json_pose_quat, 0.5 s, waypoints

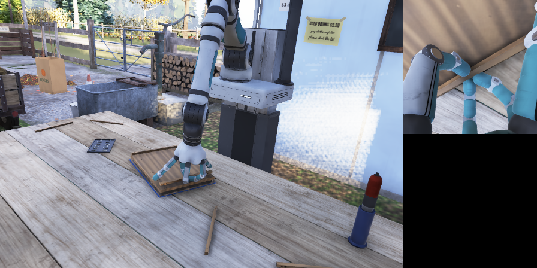R 521 153 793, -4 -13 -99, 32 94 -13, 9, tips 0 -13 132, 109 -35 133, 7 10 132, -8 10 133, -106 -35 136. Base. Camera 1182 763 1293, -72 -61 -34, -66 75 5
{"arm": {"position": [0.521, 0.153, 0.793], "rotation": [0.010, -0.166, -0.984, 0.066], "gripper": 0.009, "thumb": [0.000, -0.013, 0.132], "index": [0.109, -0.035, 0.133], "middle": [0.007, 0.010, 0.132], "ring": [-0.008, 0.010, 0.133], "little": [-0.106, -0.035, 0.136]}, "base": [0.000, 0.000, 0.000]}

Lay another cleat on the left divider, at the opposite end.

{"arm": {"position": [0.522, 0.154, 0.786], "gripper": 0.006, "thumb": [0.000, -0.011, 0.131], "middle": [0.006, 0.008, 0.131], "ring": [-0.007, 0.009, 0.132], "little": [-0.108, -0.036, 0.133]}}
